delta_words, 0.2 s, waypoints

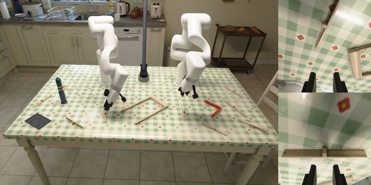R -215 816 1021, -44 89 -13, 28 0 -96, 24. L 315 731 1066, -10 94 33, -95 1 -32, 26. Camera 891, 0 57 82, 100 -1 0

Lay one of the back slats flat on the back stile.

R right 0 L right 8 down 16 near 8 tipaway 1 ccw 17 tipleft 1
